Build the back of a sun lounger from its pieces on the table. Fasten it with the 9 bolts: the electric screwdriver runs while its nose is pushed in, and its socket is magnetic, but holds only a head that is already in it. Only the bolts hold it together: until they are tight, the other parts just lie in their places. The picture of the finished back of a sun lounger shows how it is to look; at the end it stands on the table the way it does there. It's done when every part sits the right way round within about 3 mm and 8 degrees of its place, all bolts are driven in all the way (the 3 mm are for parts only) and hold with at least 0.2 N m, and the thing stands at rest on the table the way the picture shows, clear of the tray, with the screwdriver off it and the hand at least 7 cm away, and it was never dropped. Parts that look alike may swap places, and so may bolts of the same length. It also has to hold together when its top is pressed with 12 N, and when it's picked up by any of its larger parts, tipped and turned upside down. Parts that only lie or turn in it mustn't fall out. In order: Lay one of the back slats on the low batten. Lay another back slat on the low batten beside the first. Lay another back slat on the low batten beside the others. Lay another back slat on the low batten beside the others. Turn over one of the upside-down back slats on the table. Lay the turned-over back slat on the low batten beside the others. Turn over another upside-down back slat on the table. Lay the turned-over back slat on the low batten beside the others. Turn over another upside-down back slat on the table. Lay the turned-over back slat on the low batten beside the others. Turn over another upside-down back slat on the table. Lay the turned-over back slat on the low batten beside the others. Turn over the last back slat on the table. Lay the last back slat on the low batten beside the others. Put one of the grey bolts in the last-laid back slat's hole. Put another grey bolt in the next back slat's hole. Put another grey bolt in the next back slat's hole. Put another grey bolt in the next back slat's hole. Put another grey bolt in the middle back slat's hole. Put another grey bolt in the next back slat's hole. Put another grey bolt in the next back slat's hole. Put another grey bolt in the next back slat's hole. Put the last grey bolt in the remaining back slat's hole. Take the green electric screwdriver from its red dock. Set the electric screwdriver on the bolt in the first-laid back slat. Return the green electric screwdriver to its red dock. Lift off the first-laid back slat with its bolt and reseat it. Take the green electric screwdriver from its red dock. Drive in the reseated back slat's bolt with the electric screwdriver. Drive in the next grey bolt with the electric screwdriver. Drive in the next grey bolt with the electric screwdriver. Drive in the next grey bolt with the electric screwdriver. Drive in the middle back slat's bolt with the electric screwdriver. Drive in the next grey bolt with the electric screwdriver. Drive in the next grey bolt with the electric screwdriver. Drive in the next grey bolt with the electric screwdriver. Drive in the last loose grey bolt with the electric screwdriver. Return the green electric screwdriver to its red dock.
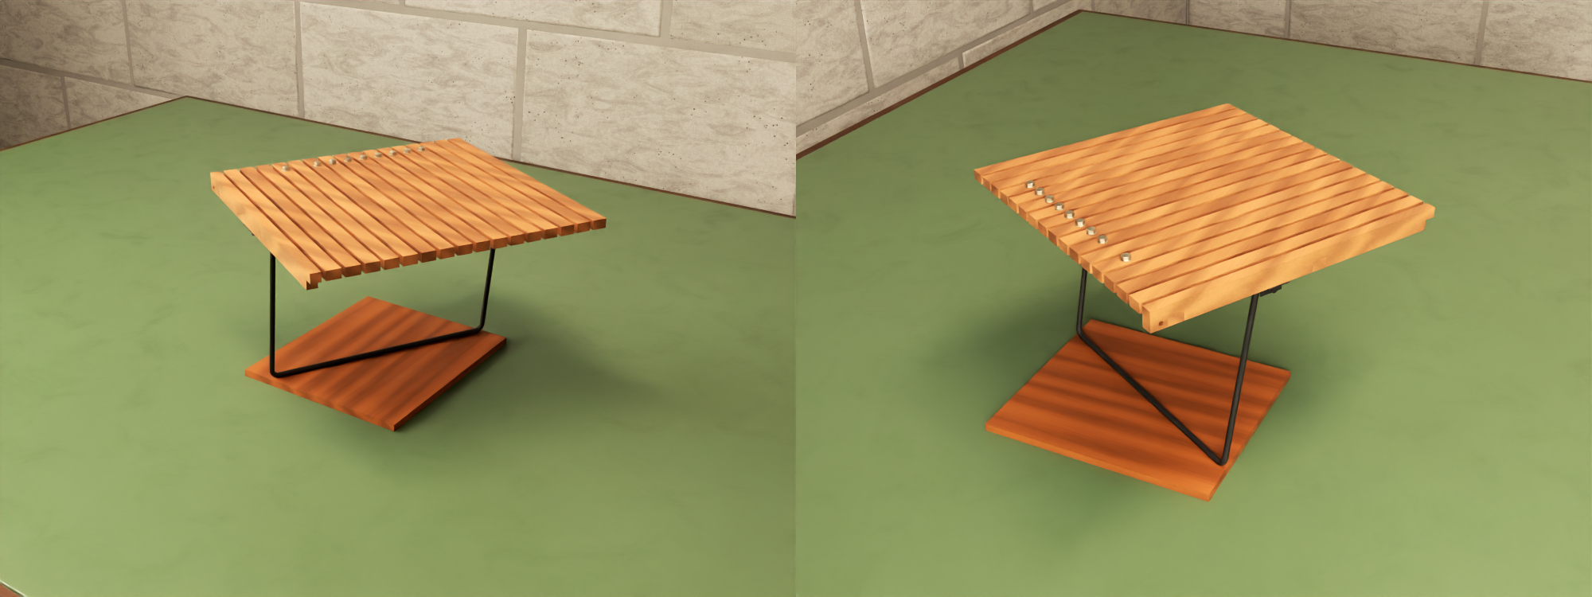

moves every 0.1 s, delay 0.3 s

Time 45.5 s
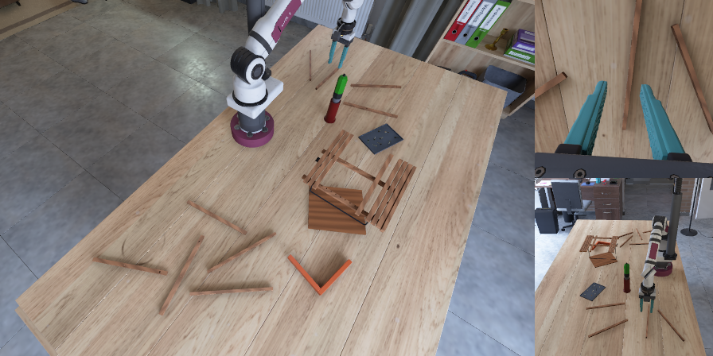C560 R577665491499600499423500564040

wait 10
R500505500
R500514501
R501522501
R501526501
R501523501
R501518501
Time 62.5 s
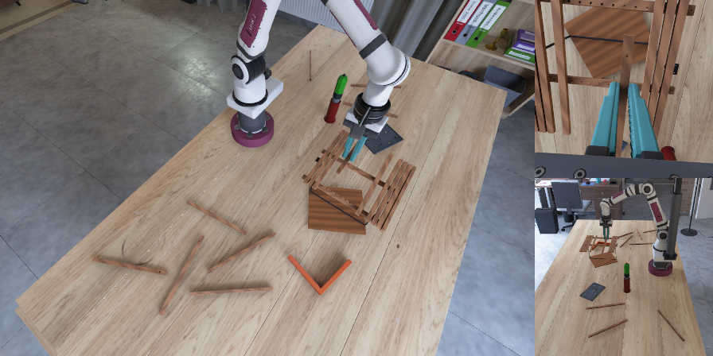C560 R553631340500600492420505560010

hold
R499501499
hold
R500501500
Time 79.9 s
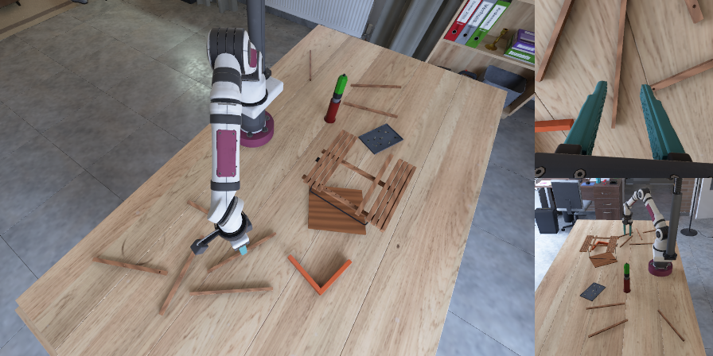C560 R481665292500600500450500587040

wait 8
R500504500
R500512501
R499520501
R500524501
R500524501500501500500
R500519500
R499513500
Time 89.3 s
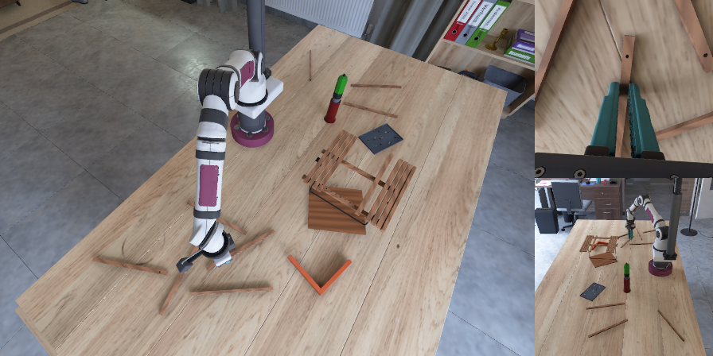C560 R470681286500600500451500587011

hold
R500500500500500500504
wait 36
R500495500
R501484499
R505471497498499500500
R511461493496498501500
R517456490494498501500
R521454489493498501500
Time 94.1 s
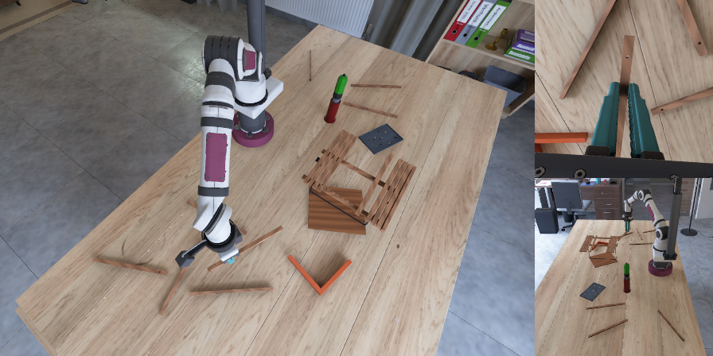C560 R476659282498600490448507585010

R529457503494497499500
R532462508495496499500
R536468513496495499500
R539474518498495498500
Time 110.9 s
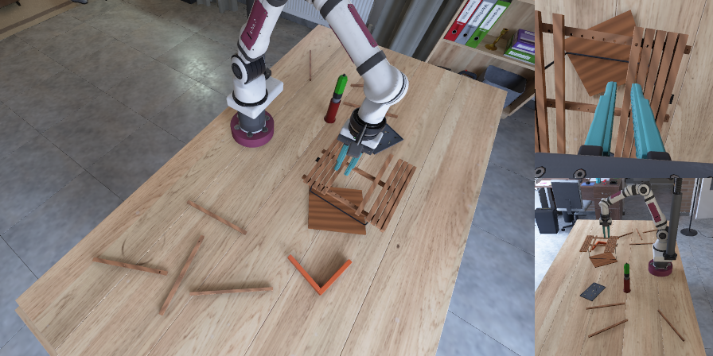C560 R552632334497600491415502552019

R547489527495479496500
R545492528495479496500
R543495530496479497500
R542498531497480498500
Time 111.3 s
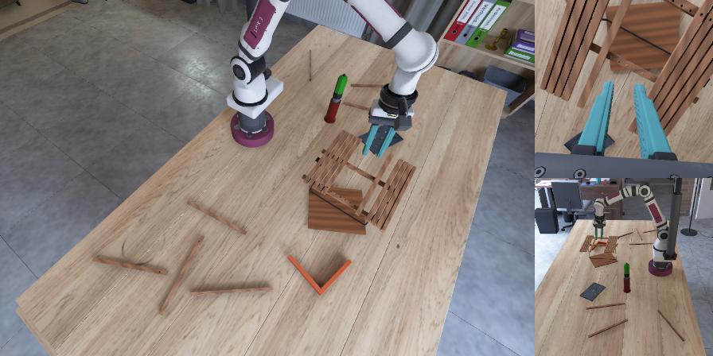C560 R572626343505598483403509522024

R542501532497481498500
R542506533497482498500
R542510534498482498500
R539512535498483498500
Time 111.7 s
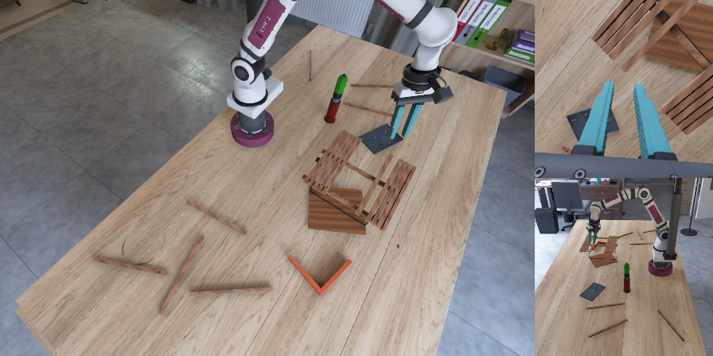C560 R591623356513597479401512491024

R536513537498483499500
R535513539498483499500
R533514540498484498500
R530514542498484498500
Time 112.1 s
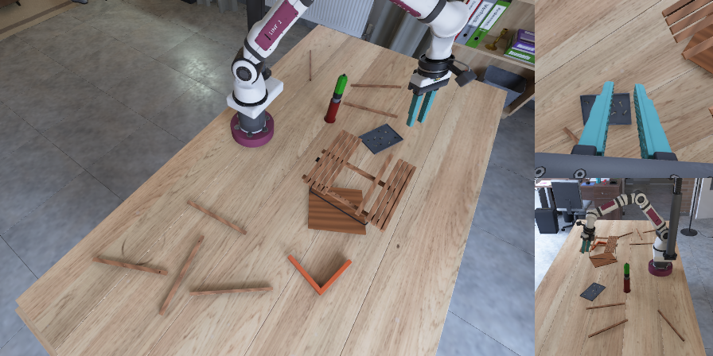C560 R606626369519596479406512468024

R527515544498484499500
R526516546498484499500
R525517547498484498500
R523516547498485498500
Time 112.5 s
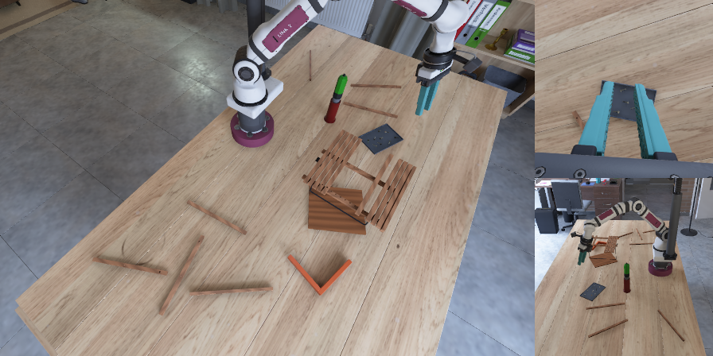C560 R622633388525595481419510443024

R521515548498485498500
R516516548499485498500
R512518548499485498500
R510518548498485499500
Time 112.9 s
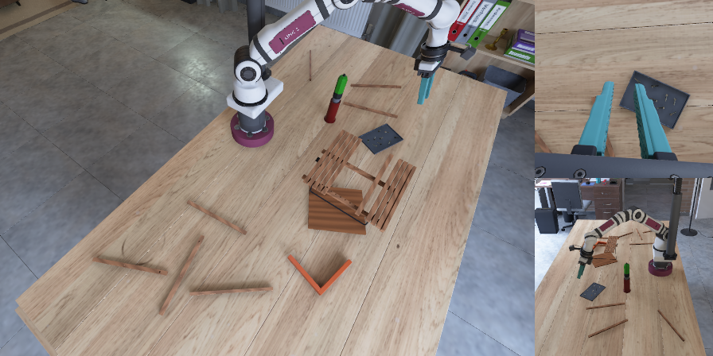C560 R633640408530594483434508425024

R508517549498485499500
R506517550499485498500
R504517550499486498500
R500517551498486498500
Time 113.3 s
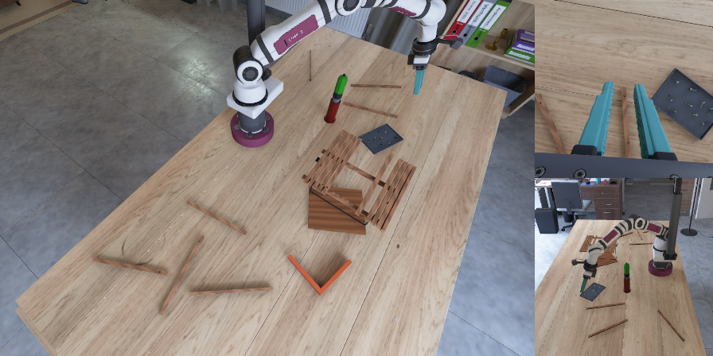C560 R638647429535593487452505412024

R497516551498486498500
R495517550498486498500
R494517549499486498500
R495515540499489499500
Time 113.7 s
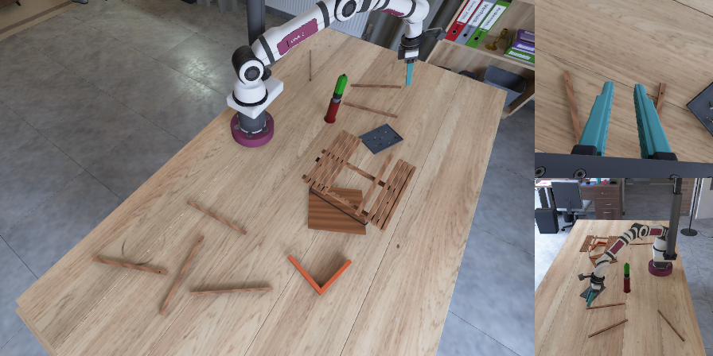C560 R640654451539592491472503404024

R496511529500492499500
R497507516500495499500
hold
hold
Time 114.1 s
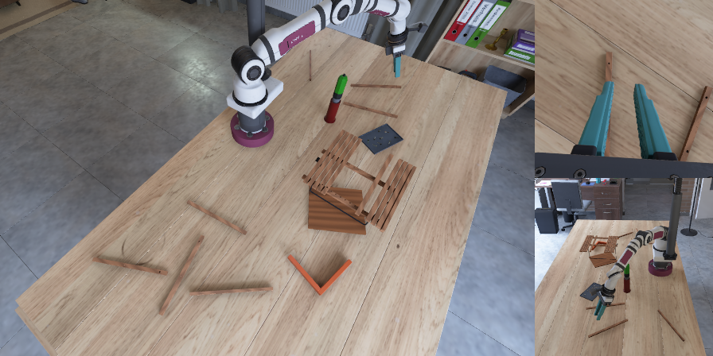C560 R637660469542591496489500401024

hold
hold
hold
hold
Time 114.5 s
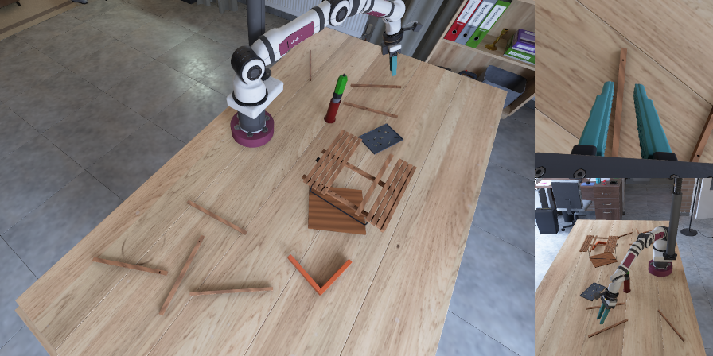C560 R636662475543590498495500400024

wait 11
R501509501
R501521501
R501528501
R502530501
R501526500
R500519500
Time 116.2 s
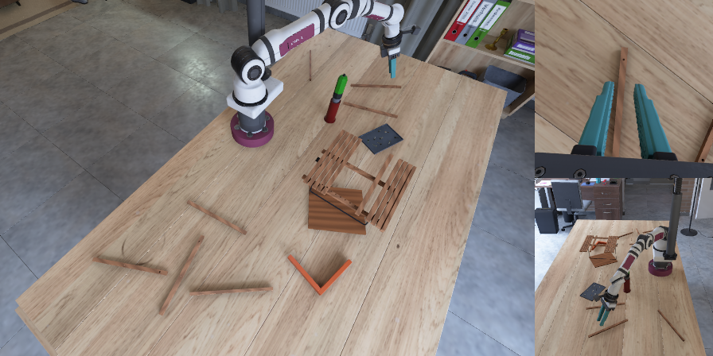C560 R637667475543590498495500400024

R500512501
R500506501
R500504500
hold
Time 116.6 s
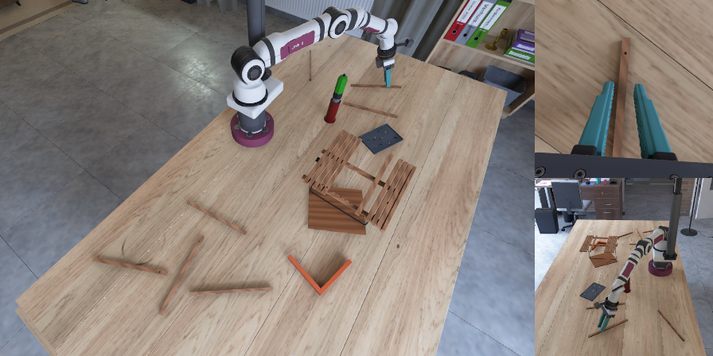C560 R637678475542590498495500400024

R500501500
R500501500500500500483
hold
hold
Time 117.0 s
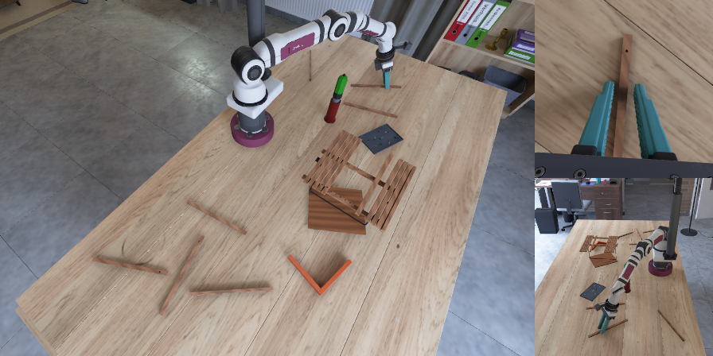C560 R637680476543590498495500400024

hold
hold
hold
R500500500500500500497
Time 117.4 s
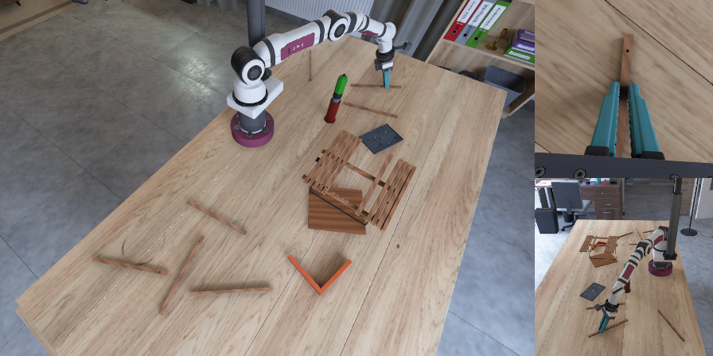C560 R637680476543590498495500400011

R500500500500500500497
R500500500500500500497
R500500500500500500497
R500500500500500500497
R500500500500500500497
R500500500500500500497
R500500500500500500497
R500500500500500500497
R500500500500500500497
R500500500500500500497
R500500500500500500497
R500500500500500500497
R500500500500500500497
R500500500500500500497
R500500500500500500497
R500500500500500500497
R500500500500500500497
R500500500500500500497
R500500500500500500497
hold
R500500500500500500497
R500500500500500500497
hold
R500500500500500500497
R500500500500500500497
hold
R500500500500500500497
R500500500500500500497
R500500500500500500497
R500492499
R501481496501502500497
R503476483501506501497
R505476466500510501500
R505477456500513501500
R504478452500515501500
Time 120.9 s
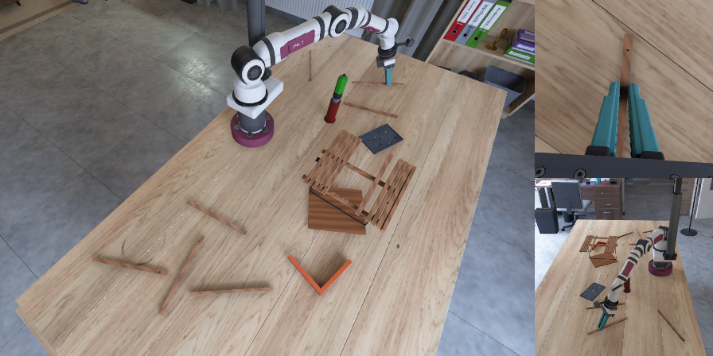C560 R637675474543590498493501400010

R503478449500516501500
R501479449499516501500
R498480451499515501500
R495481451500515501500
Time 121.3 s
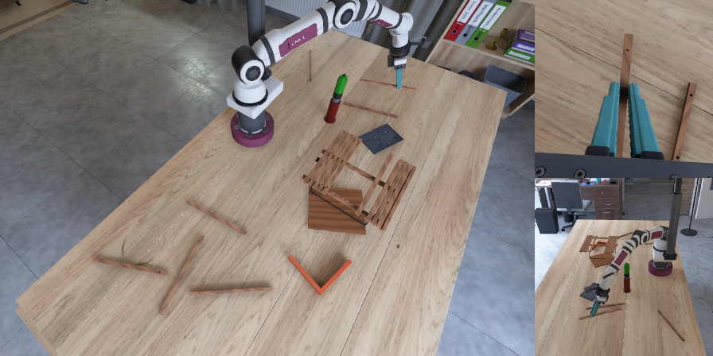C560 R640665455541591491473502404010

R494482451500516501497
R492482452499516501497
R489481453499516500500
R485481453499516500500
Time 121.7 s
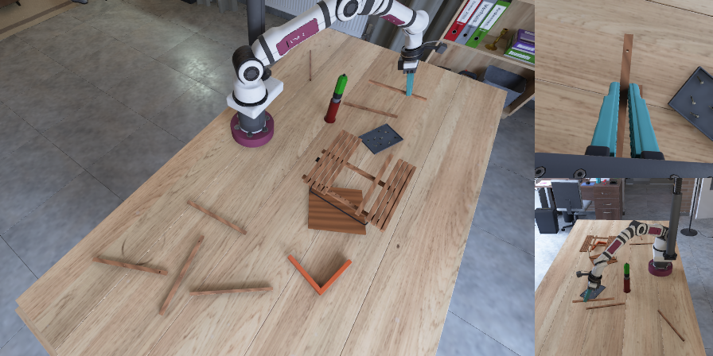C560 R639656433537591483452502412010

R482480453499516501500
R480480454499516501500
R479481455499516500500
R477482454499516500497
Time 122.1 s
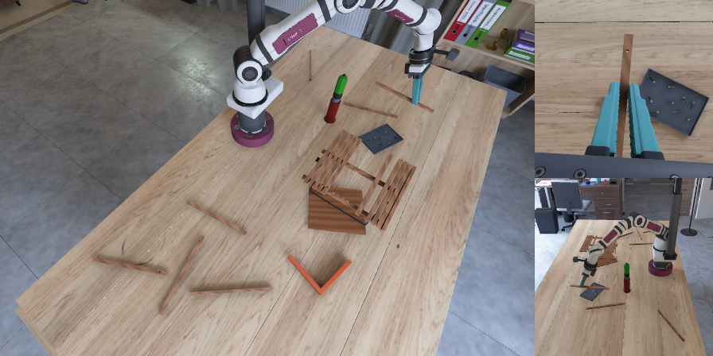C560 R633648413532591474433503426010

R474483454499517501497
R471483457499517501500
R468484459499517500500
R466485461499517500497
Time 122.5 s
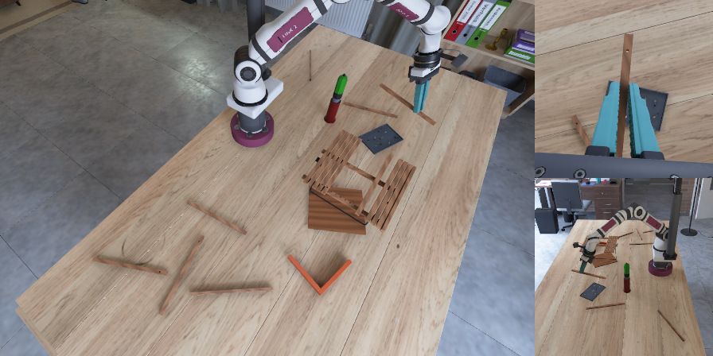C560 R624639393525591468417503444010

R465486462499517500497
R464486461499517501500
R463487462498518501497
R461489463498519501500
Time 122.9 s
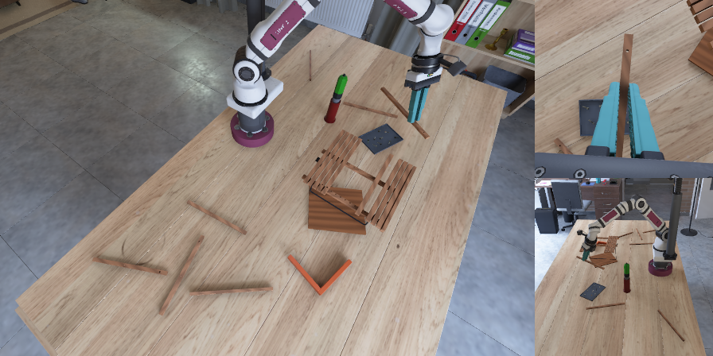C560 R610633375518591462406504466010

R459493465498519501500
R458496466498519501500
R457500467498520502500
R456503468498521503500
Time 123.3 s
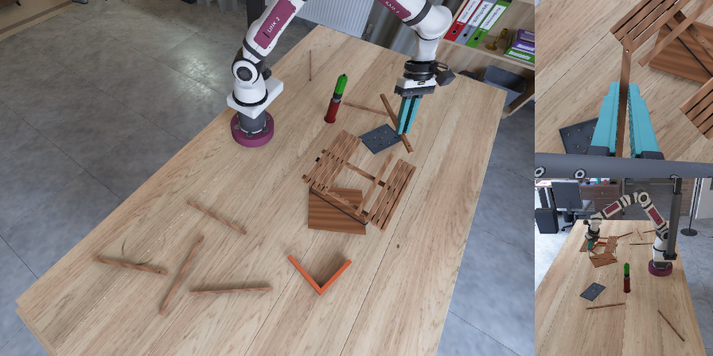C560 R593627359507590458400504492010

R456505468498522503500
R455507469498523503500
R454507472497522503500
R454507475497522503500
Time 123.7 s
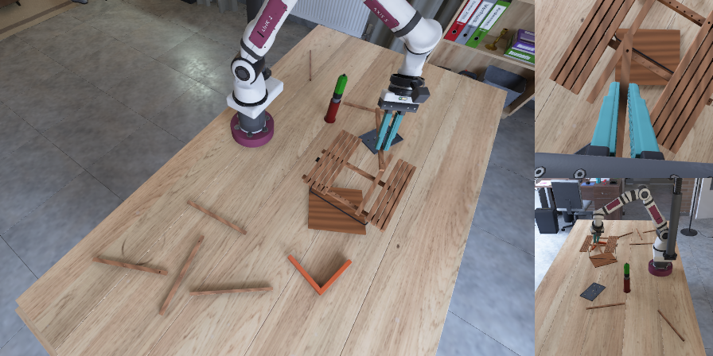C560 R577628347495590456402503518010

R463509481498518503500
R476512489499512503500
R487511494499506502497
R495506497499502501497
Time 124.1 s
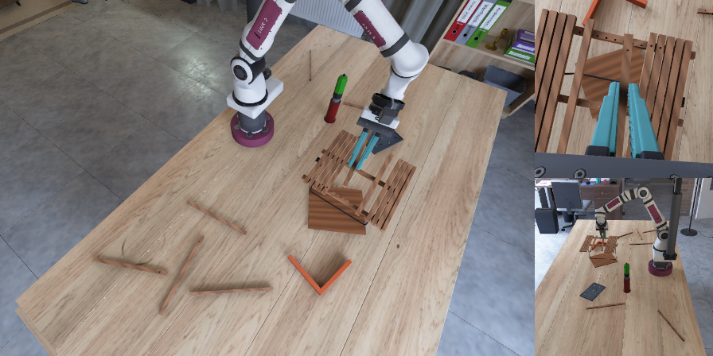C560 R555631333476588459415501552010

R499502499499501500497
R500501500500500500497
R500500500500500500497
R500500500500500500497
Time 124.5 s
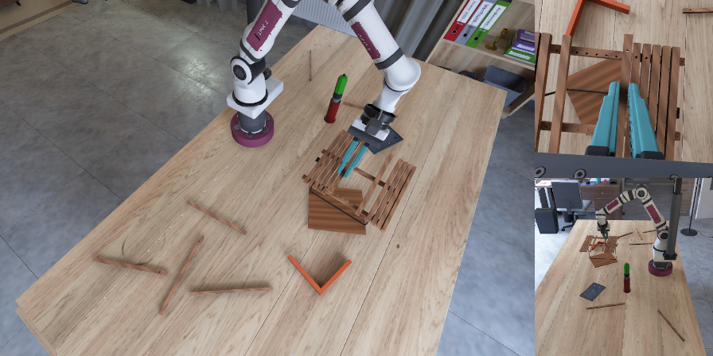C560 R550635331471587460419500559010

R500500500500500500497
R500500500500500500497
R501500500500500500497
R501500500500500500497
R500500500500500500497
R499500500500500500497
R500500500500500500497
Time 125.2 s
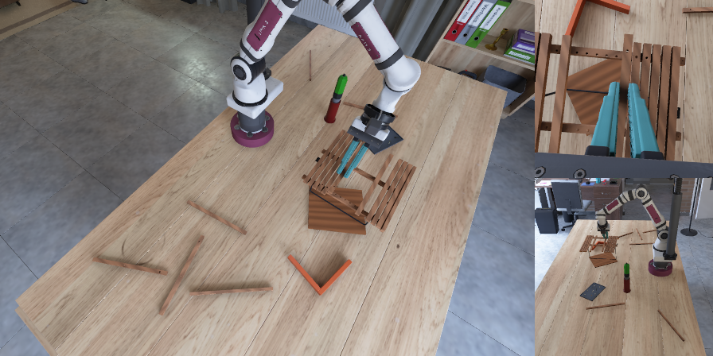C560 R550635331471587460419500559010

R500500500500500500497
hold
R500500500500500500497
R500500500500500500497
R500500500500500500497
R500499500500500500497
R500499500500500500497
R500500500
R500500500500500500497
R500500500500500500497
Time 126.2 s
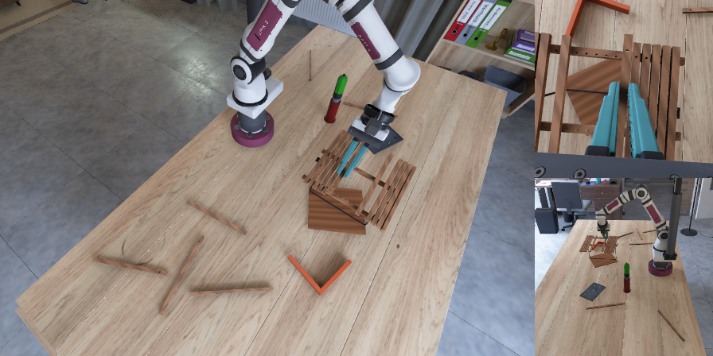C560 R550635331471587460419500559010

R500500500500500500497
R500500500500500500497
R500500500500500500497
R500500500500500500497
R500500500500500500497
R500500500500500500497
R500500500500500500497
R500500500500500500497
R500500500500500500497
R500500500500500500497
R500500500500500500497
R500500500500500500497
R500500500500500500497
R500500500500500500497
R500500500500500500497
R500500500500500500497
R500500500500500500497
R500500500500500500497
R500500500500500500497
R500500500500500500497
R500502500500500500497
R500504500500500500497
R500505500500500500497
R500504500500500500497
R500503500500500500497
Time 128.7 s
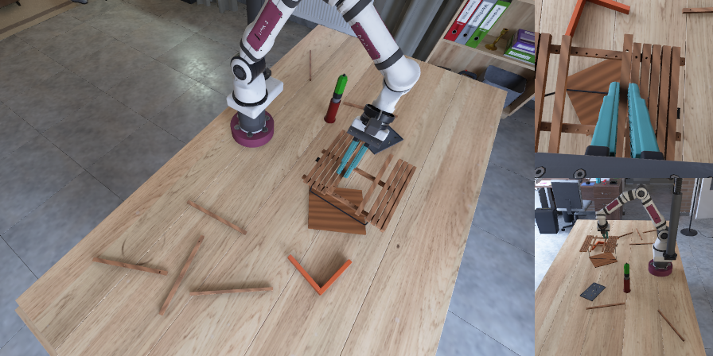C560 R550635331471587460419500559010

R500503500
R500503500500500500497
R500502500500500500497
R500501500500500500497
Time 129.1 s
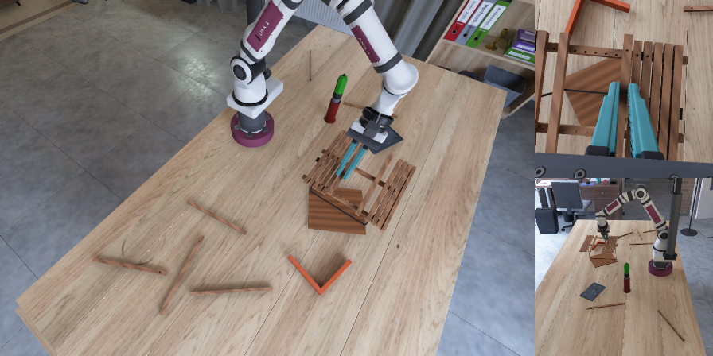C560 R550637331470587460419500559010

R500501500500500500497
hold
hold
hold
R500500500499500500497
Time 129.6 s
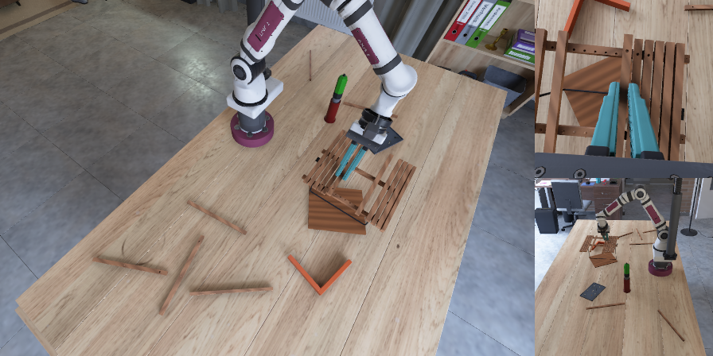C560 R550638331470587460419500559010

R500500500499500500497
hold
R500500500500500500497
R500500500500500500497
R500500500500500500497
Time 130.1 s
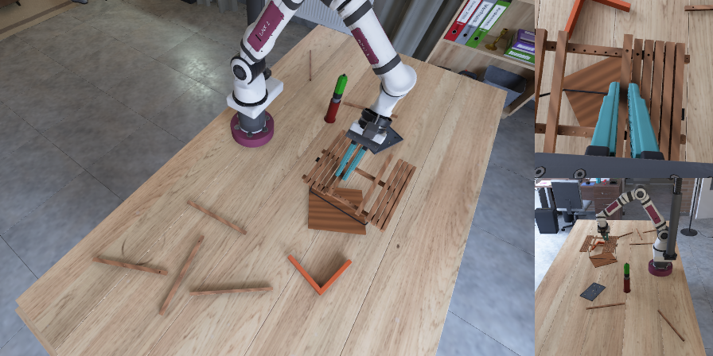C560 R550638331471586459419500559010

R500500500500500500497
R500500500501500500497
R500500500501500500497
R500500500500500500497
R500500500499500500497
R500500500500500500497
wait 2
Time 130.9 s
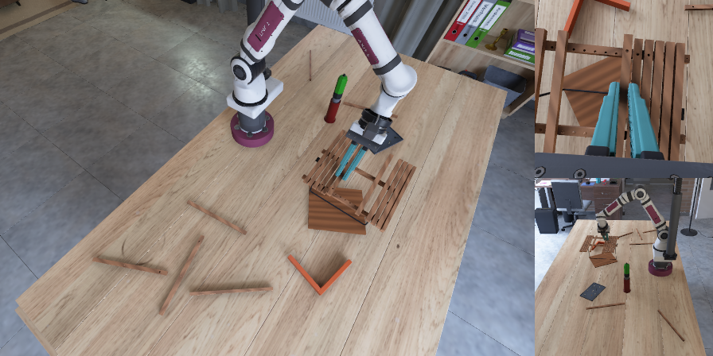C560 R550638331470587460419500559010

R500500500500500500497
R500500500500500500497
R500500500500500500497
R500500500500500500497
R500500500500500500497
R500500500500500500497
R500500500500500500497
R500500500500500500497
R500500500500500500497
R500499500500500500497
R500499500500500500497
R501500500500500500497
hold
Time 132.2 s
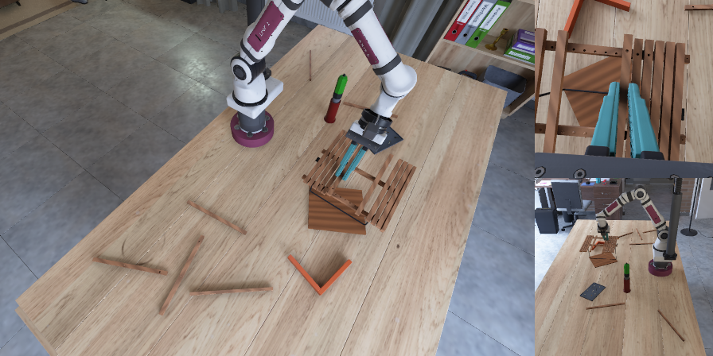C560 R550638331470587460419500559010

R500500500
hold
hold
R500500500500500500497
R500500500500500500497
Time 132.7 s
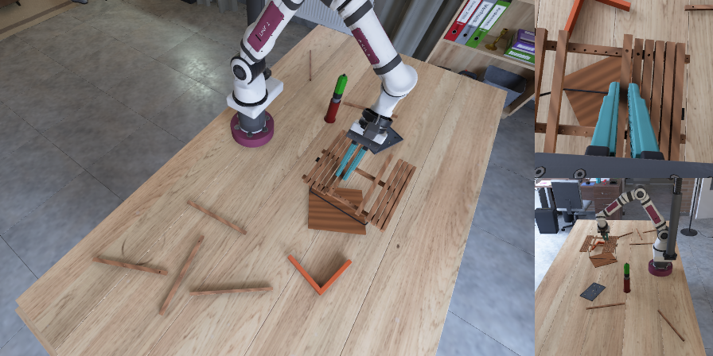C560 R550638331470587460419500559010

R500500500500500500497
R500500500500500500497
R500500500500500500497
R500500500500500500507
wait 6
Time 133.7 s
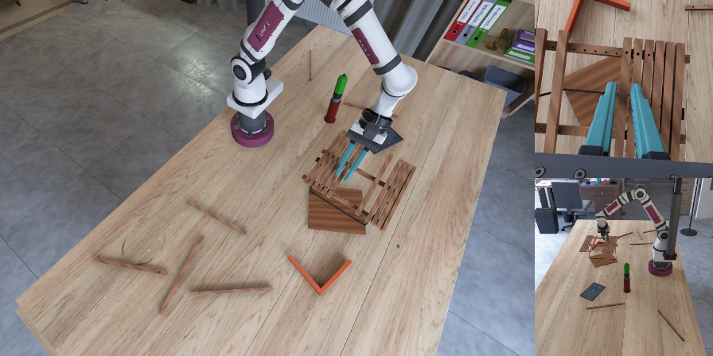C560 R550638331470587460419500559017

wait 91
R499494499500501500500
R497484499500502499500
R488479492502506497540
R475480481503512494540
R466484472504515493540
R465489469504516493540
R465496466504516493530
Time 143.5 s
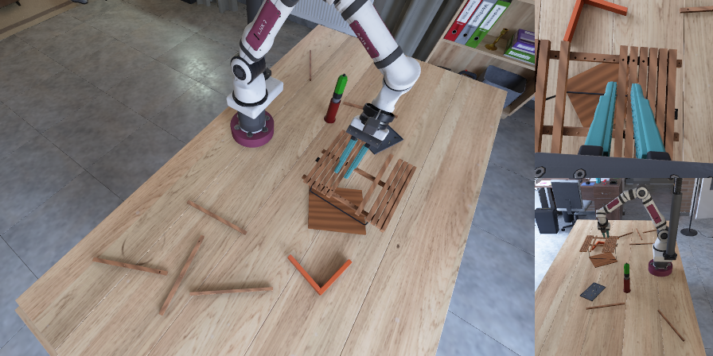C560 R548632329471588462422501563019

R467505464504515494500
R469513463505514495500
R471520463505512496500
R470523464504511496500
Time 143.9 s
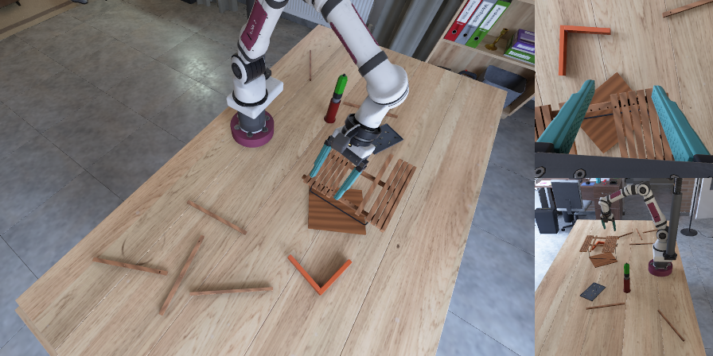C560 R533628316474593475439504579077

R468524466503511495500
R467525468502511495500
R466526470502510495500
R464526472502509495500
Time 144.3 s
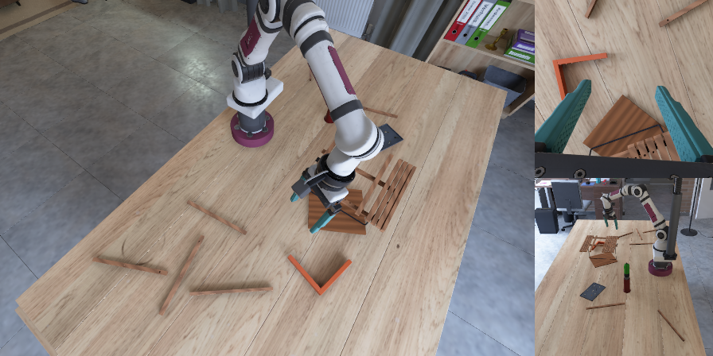C560 R520635300478597488456501590078

R463525475501509495500
R462526478501510495500
R461527480501510495500
R460528482500509495500
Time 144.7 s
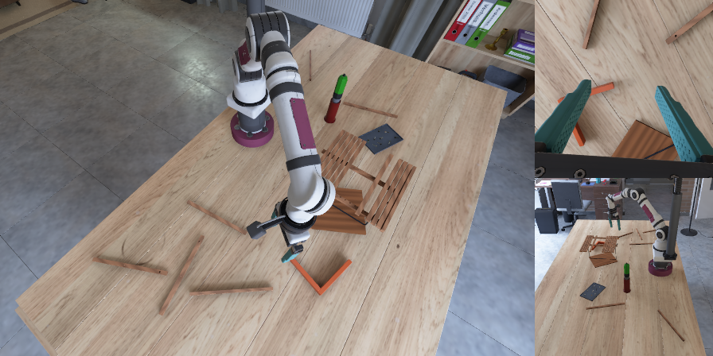C560 R505646287485599496471499596078

R460527485499508495500
R464523488499508495500
R472518492499506496500
R481512496499503498500
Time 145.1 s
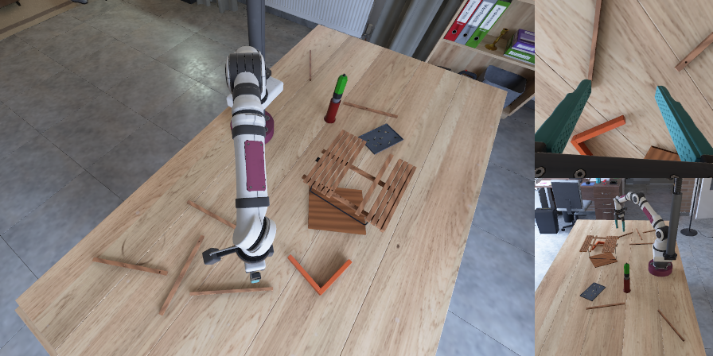C560 R488657278494600500485499599078

hold
hold
hold
R500501500
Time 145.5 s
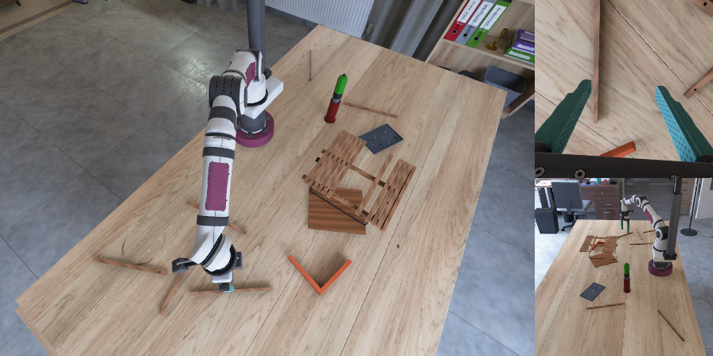C560 R476665275500600500494500600078

hold
hold
hold
hold
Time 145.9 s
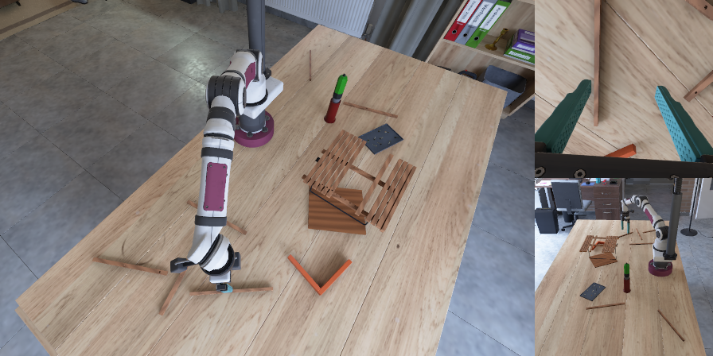C560 R475665275500600500494500600078

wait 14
R501501499500501500462
R503505493498501500500
R505509488496500500500
R506510486495500500500
R505510486495500500500
R505510485495500500500
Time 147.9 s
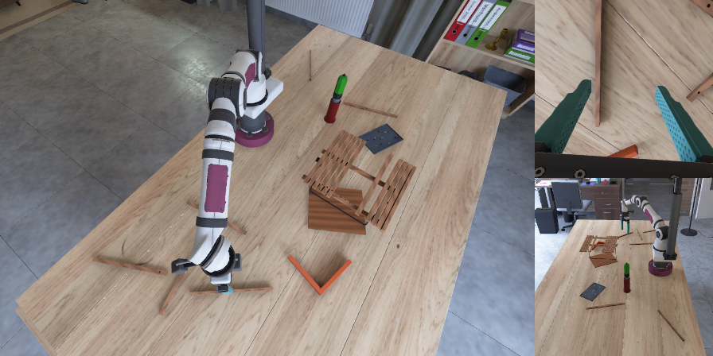C560 R476666273500600499495501600078

R506511485494500499500
R506511485494500499500
R505511487495500500500
R504512490496500500500
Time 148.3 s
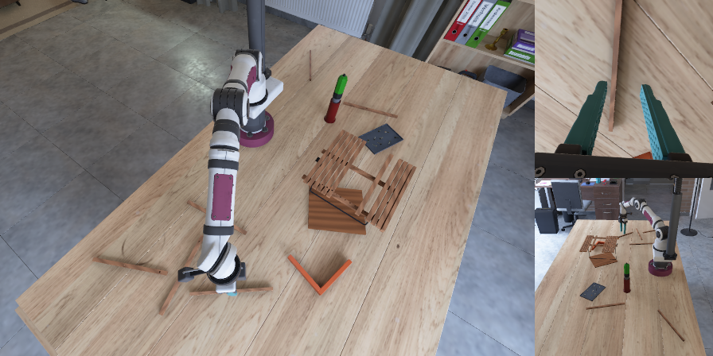C560 R478671267500600492495508600040

R503513493
R501510496
R500505497
R500502497
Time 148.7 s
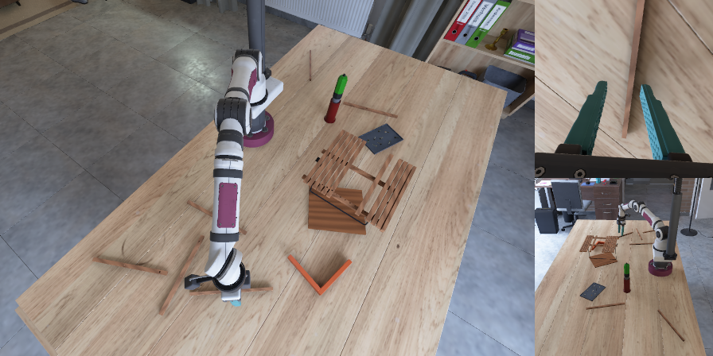C560 R481676262500599485495515599040

R500501497
R500500496
R500499495
R500499495
